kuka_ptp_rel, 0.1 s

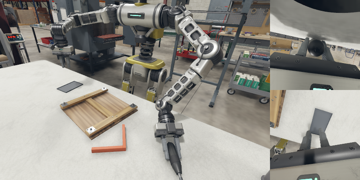R joints 66 65 -77 107 78 -85 6, 410 -311 172, 0 0 -100, 58 -82 0, 24. L joints 56 51 -115 80 -7 -65 -42, 485 456 17, 68 57 -47, -64 77 0, 36. Torso joints 475. Base. Camera 857 522 481, -73 -49 -48, -58 82 4

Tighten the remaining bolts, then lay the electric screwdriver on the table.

R: PTP_REL {A1 0.02, A2 -0.09, A3 -0.01, A4 -0.07, A5 -0.01, A6 -0.05, A7 0.02}
L: PTP_REL {A1 -0.19, A2 -0.32, A3 0.03, A4 -0.55, A5 0.00, A6 0.22, A7 0.14}
L: GRIP(25.0)
